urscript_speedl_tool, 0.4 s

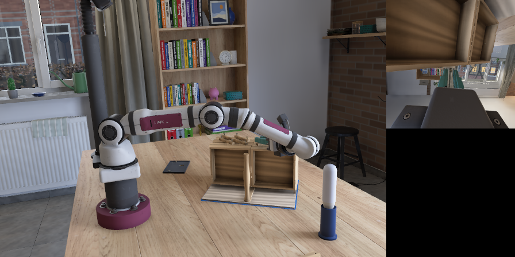R 217 332 1152, -36 14 92, -93 1 -36, 12. Camera 523, -1 23 97, 100 6 0

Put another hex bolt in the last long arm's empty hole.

speedl(in_tool([-0.027, 0.000, -0.003, 0.01, 0.01, -0.05]), a=5)
rq_move(216)
